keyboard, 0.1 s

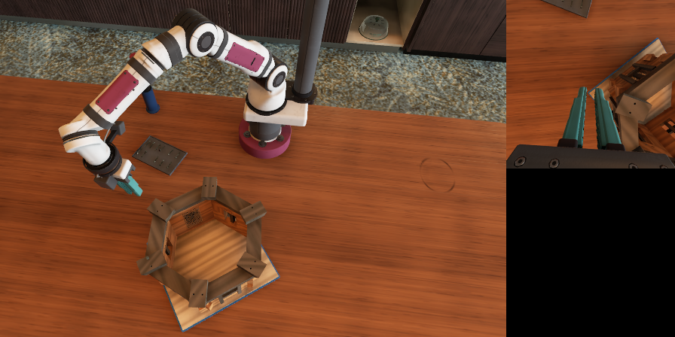R -285 744 404, 9 99 9, 96 -6 -27, 12. Camera 936, 0 85 53, 100 0 0

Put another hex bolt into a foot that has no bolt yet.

> a4 f10 w17 i4 l1
